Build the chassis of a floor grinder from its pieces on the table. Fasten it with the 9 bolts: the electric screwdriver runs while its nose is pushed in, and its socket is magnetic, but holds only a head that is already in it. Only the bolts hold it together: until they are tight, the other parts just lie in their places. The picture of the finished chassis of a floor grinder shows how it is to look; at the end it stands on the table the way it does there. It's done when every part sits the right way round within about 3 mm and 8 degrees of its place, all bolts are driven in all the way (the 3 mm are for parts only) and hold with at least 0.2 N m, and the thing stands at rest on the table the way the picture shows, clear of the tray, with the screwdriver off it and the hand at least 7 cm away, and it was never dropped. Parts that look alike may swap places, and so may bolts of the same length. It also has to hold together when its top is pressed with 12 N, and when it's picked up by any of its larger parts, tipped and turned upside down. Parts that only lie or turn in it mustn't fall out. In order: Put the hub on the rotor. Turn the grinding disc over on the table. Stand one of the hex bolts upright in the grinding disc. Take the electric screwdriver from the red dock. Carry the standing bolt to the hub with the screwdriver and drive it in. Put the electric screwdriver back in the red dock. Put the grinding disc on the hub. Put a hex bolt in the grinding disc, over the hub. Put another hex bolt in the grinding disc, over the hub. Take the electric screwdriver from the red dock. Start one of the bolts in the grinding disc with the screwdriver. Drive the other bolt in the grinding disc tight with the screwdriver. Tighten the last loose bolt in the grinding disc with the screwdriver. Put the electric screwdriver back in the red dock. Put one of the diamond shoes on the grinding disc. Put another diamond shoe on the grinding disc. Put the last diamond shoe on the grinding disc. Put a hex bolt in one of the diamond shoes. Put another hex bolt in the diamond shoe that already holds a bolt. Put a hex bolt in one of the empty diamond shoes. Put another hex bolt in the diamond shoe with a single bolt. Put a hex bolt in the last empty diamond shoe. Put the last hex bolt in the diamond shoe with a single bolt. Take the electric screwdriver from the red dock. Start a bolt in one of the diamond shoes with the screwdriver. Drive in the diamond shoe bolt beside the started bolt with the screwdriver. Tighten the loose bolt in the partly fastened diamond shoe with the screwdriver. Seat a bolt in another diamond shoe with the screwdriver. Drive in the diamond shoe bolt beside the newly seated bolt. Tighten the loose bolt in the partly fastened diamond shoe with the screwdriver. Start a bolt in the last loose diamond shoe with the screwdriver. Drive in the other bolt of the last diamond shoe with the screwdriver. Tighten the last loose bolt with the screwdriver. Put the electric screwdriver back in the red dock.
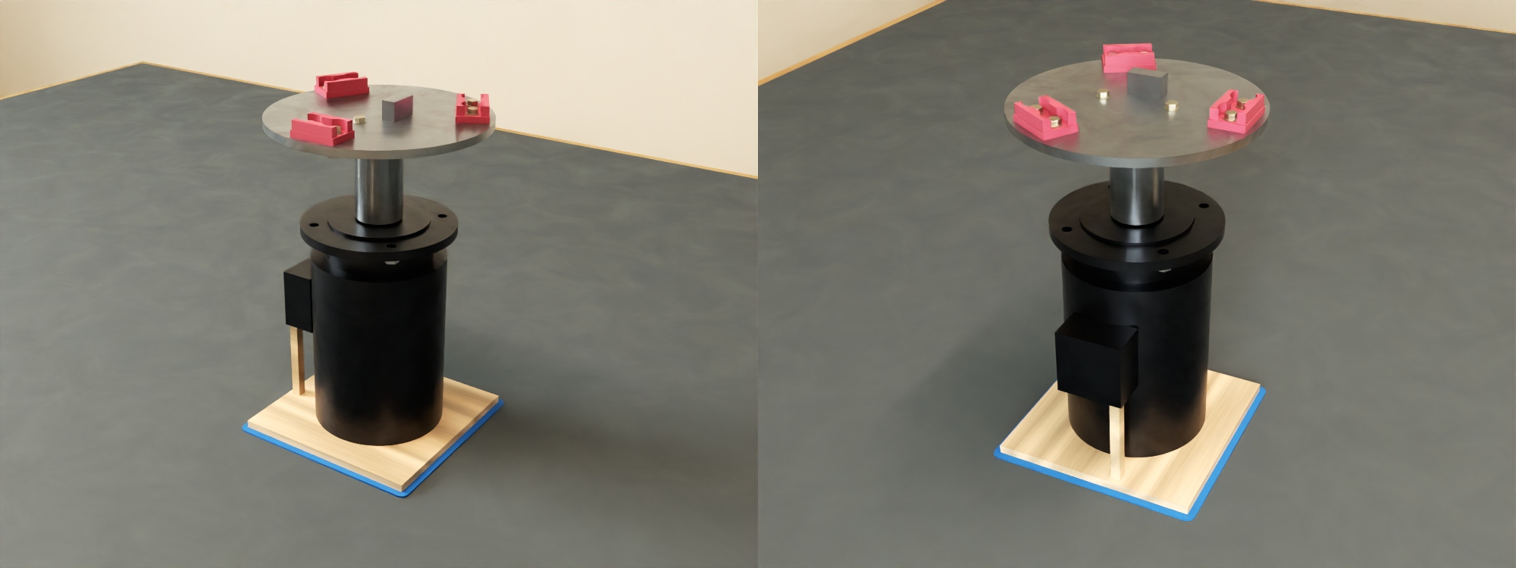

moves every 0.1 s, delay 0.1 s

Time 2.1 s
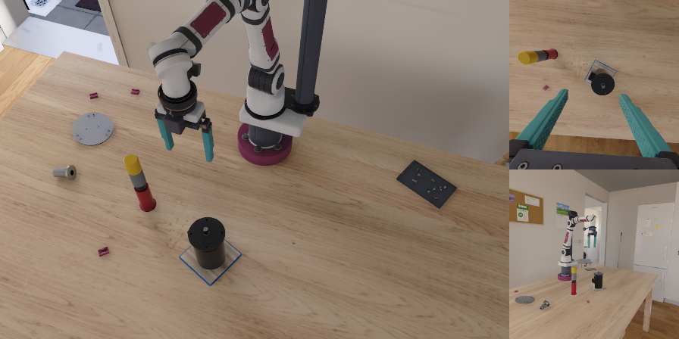C555 R468691392499600499594500465080

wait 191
R500500500500500500465
R495504502
R488509505500502500500
R478515507501506500500
R469520508502511500500
R462524509503517500500
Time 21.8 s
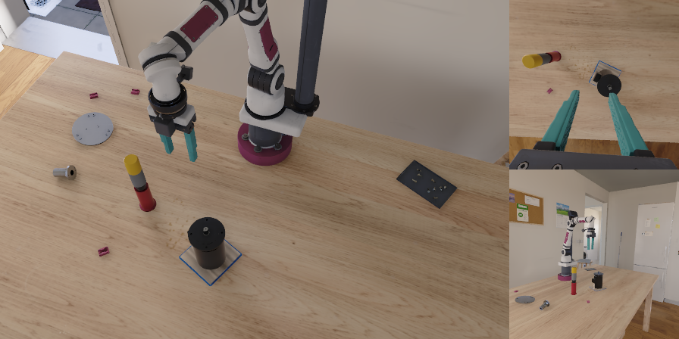C555 R460697394500600501590500457045

R459525509503521501500
R457526509503521501500
R456527510503520502500
R455527512502518503500
R456527513502516503500
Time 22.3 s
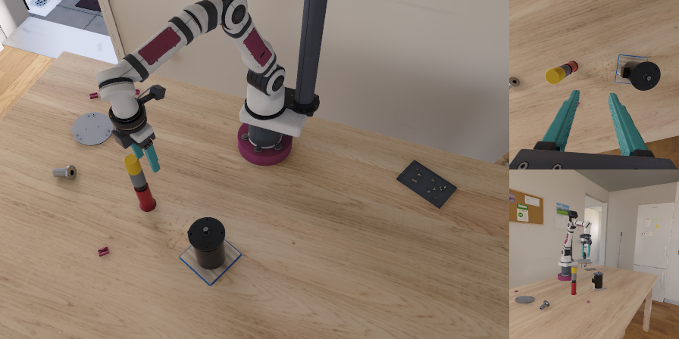C555 R440709398501600506572503430045

R456526514502514504500
R457526515501513504500
R457526517500513504500
R458527519501513504500
R459527520501512505500
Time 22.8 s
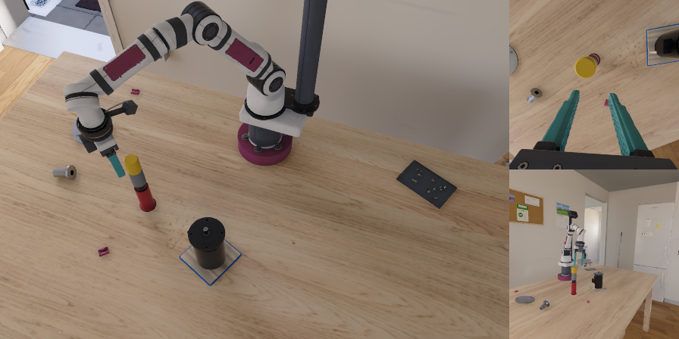C555 R417723406498600508552508415045

R459527521500512506500
R459527522499512506500
R460527523499512505500
R461527524499511506500
R461528525499511506500
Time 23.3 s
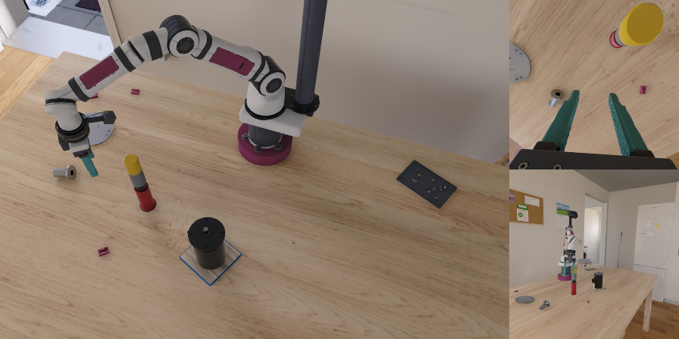C555 R396738418493599509531510406045

R462528526499512507500
R463528526499512507500
R463527526497513508500
R462527525496515509500
R463528524495516509500
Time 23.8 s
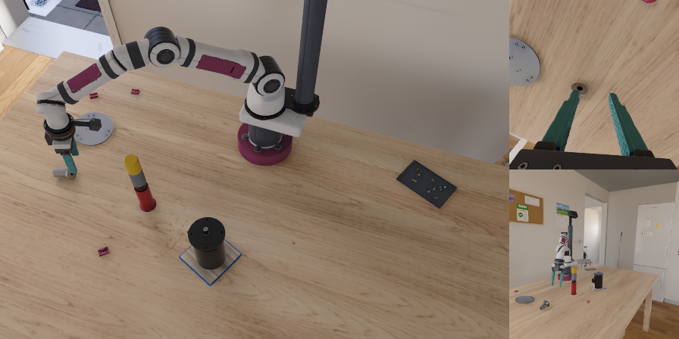C555 R375754433483598507505508400045

R467528521494516509500
R473527516495512507500
R480525510497508505500
R487521505
R492517502
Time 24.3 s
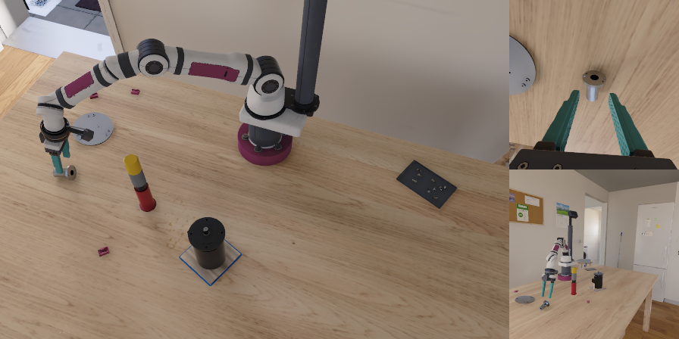C555 R362767440475597505486501401045

R496510500500500502500
hold
hold
R500500500
hold
hold
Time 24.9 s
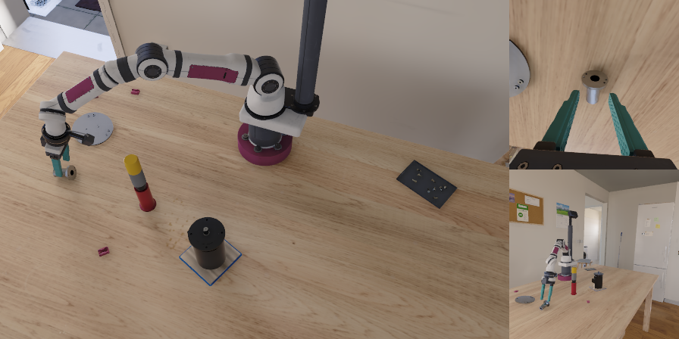C555 R361770440474596505486501401045

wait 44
R500501500
R498506501
R495511501
R495515501
R495516501500501500500
R496514501
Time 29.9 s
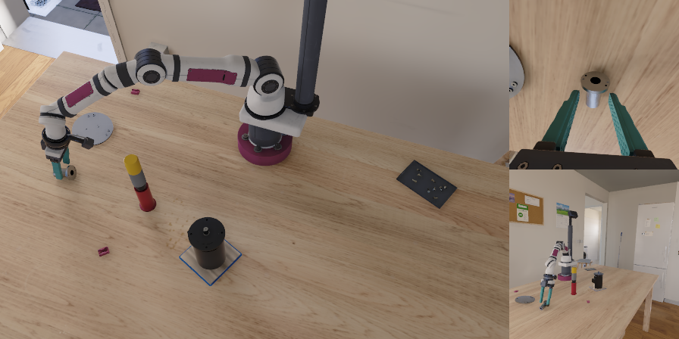C555 R359776440474596505486501401045

R497512500
R498509500
R498506500
hold
hold
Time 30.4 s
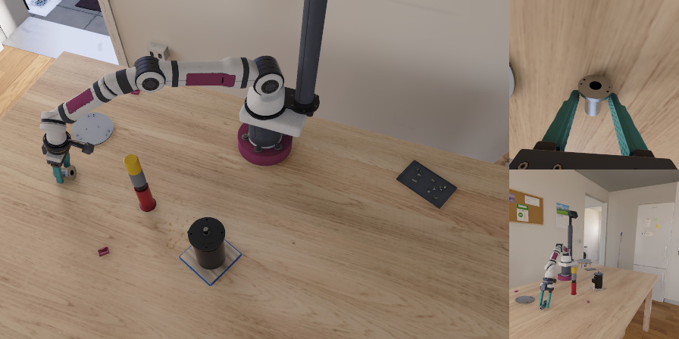C555 R358780440474596505485501401045

R500500500499500500460
R500500500499500500460
R500500500500500500460
hold
hold
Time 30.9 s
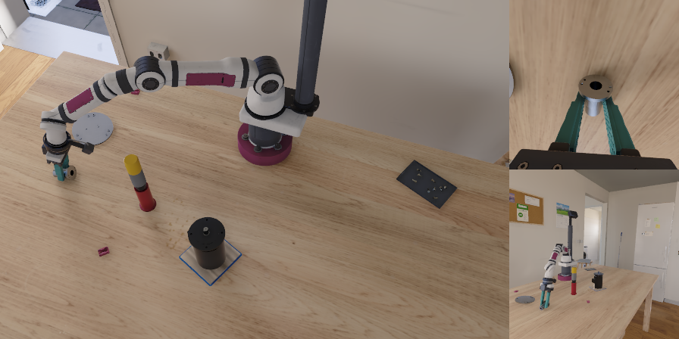C555 R358780440474596504485501401027

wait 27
R500498500
R500495500
R501489499500501500500
R504483496500503500500
R514482486499510499500
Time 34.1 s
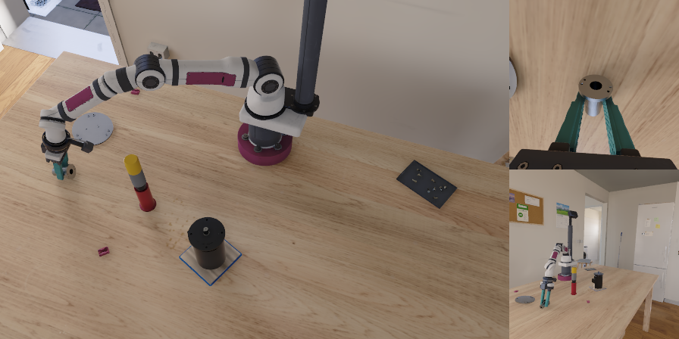C555 R359776440474596505483500401027

R526486474499517498500
R534490466499520497500
R537494463499520497500
R539496461498517497500
R540498459498514496500
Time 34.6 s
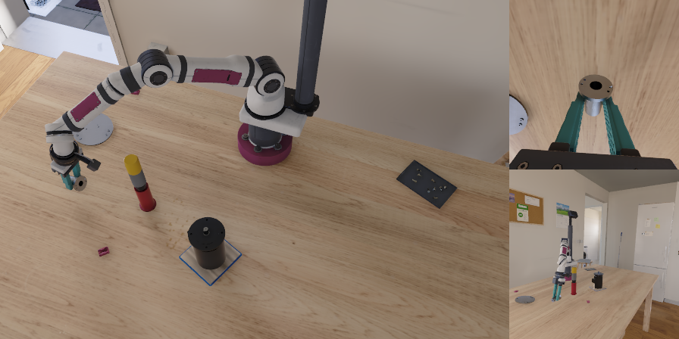C555 R376771423480597510453500412027

R540499459499512496500
R540501460500511497500
R541501461501510498500
R541500463501510499500
R541500465501510499500
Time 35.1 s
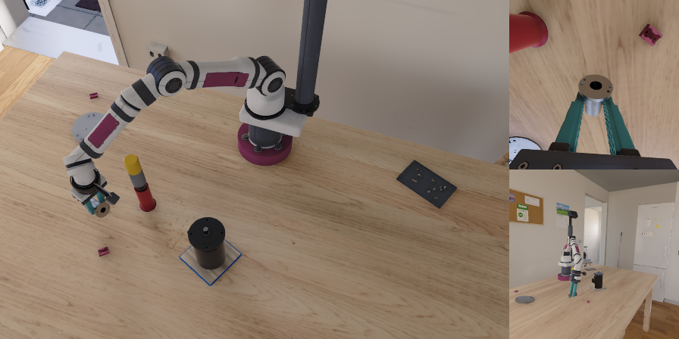C555 R397771403485598515436502423027

R543501467502510499500
R547500474502513499500
R551500481502517500500
R551500488501520501500
R548501493501522502500
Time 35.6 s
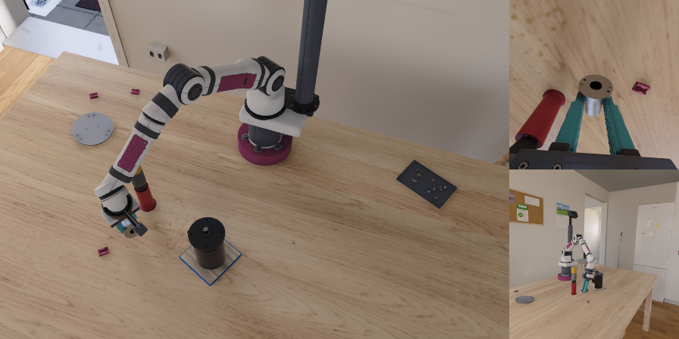C555 R422772391489597521418503442027

R539505496501520502500
R528511498501516502500
R516514499500509502500
R506514500
R501508500500501500500
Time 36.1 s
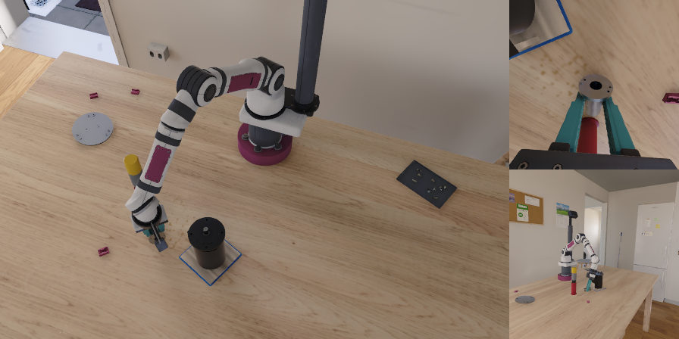C555 R435777391490596525407500462027

hold
R500500500
hold
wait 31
R500501500
R500503500499500501500
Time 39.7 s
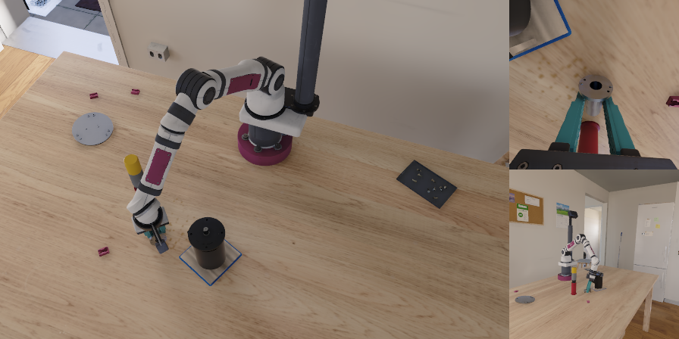C555 R435778391490596525407500463027

R500503500
R500503500
hold
R500501500
hold
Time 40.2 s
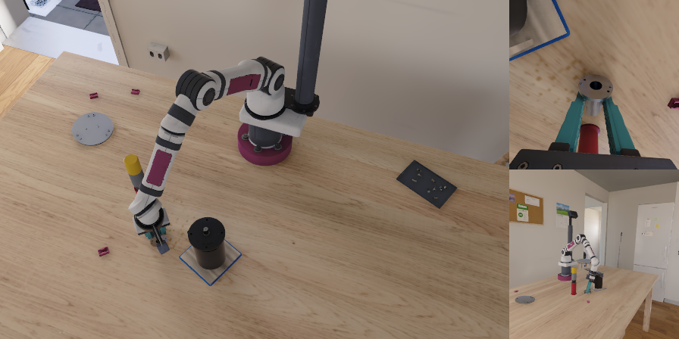C555 R435780391490597524407499463027

hold
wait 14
R500500500500500500518
hold
hold
hold
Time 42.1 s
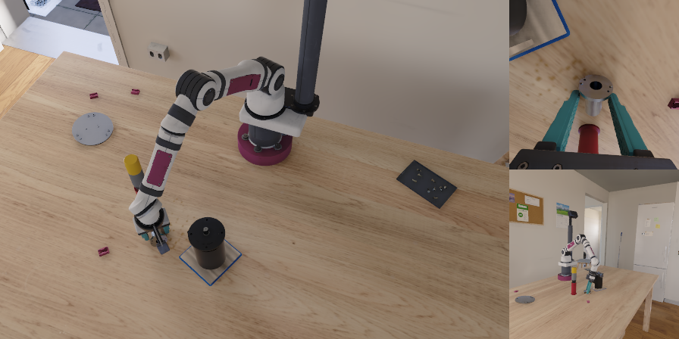C555 R435780391489596524407499463045

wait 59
R500498499
R501494498
R502487497
R502478496498502499500
R504466496495505499500
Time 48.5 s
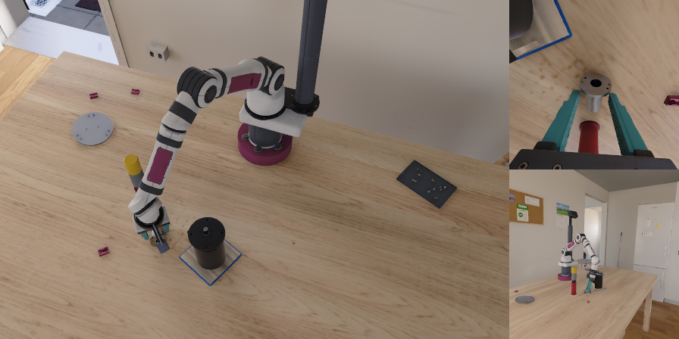C555 R435776390490597524407499463045

R505459499492510498500
R507460504488516496500
R508466506485520495535
R509471507484522495500
R511475506484523495500
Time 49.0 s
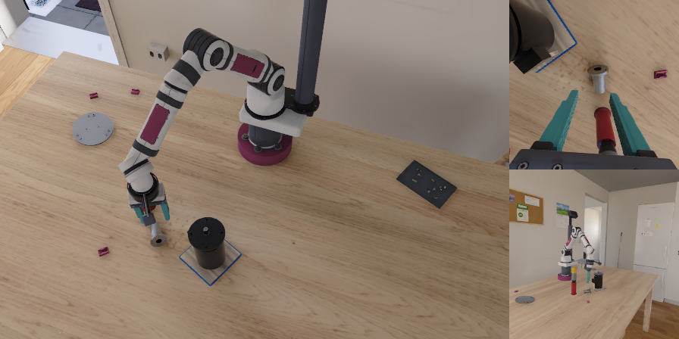C555 R439756391499600502400500492063

R514478505486523493500
R517481503487523491500
R519484502488523490500
R519487502490523489500
R517490503491524488500
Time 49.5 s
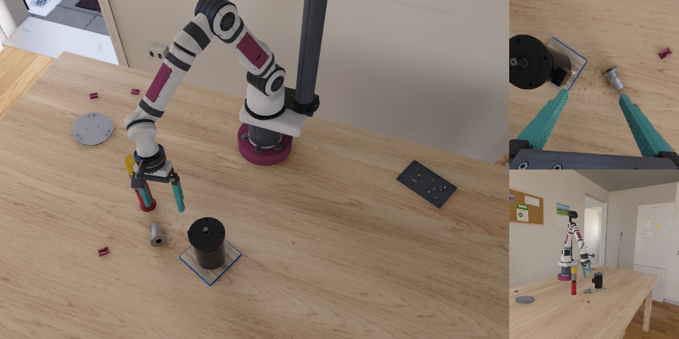C555 R448746392509597476407517532080

R514493506492524488500
R511494507493524488500
R508495507493524488500
R505497508494523488500
R503499508494524488500
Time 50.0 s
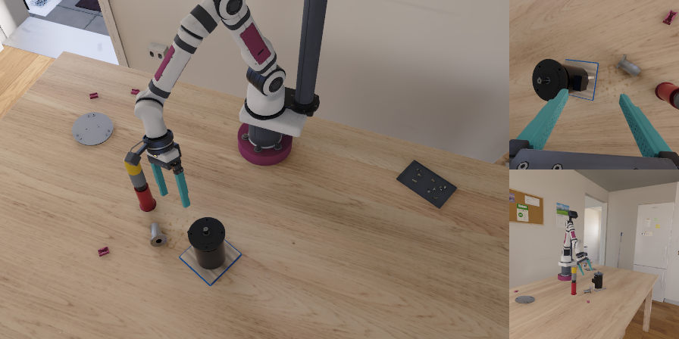C555 R453743395514590459432539562080

R502500507494524488500
R501500507495524488500
R500501506496524488500
R500503505496524489500
R500505504496525489500
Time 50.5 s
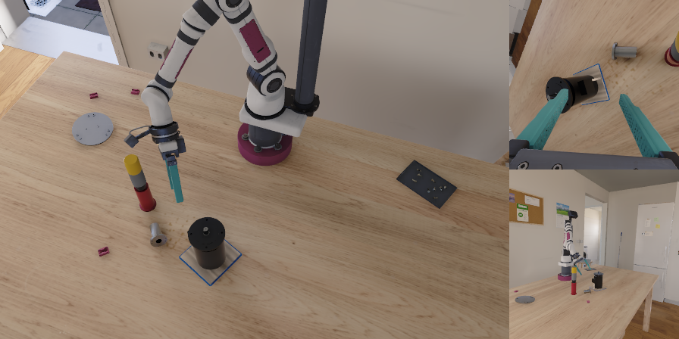C555 R454743398512582445474556578080

R500506503496525488500
R500508503497524488500
R499510503498524488500
R498512503499524487500
R496513501498524487500
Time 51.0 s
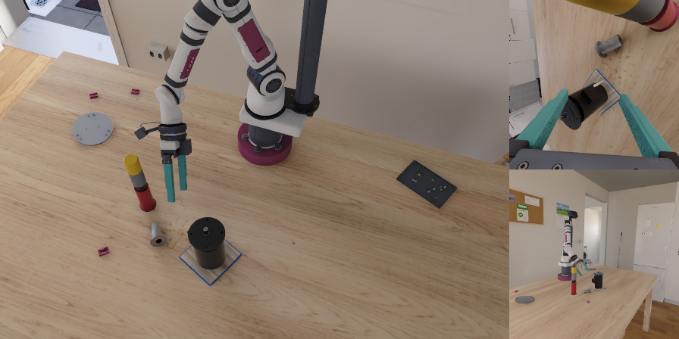C555 R453747399502577437523561576080

R493515497498524487500
R490518492498523486500
R485521486497521486500
R483524484496518487500
R485525484496514490500
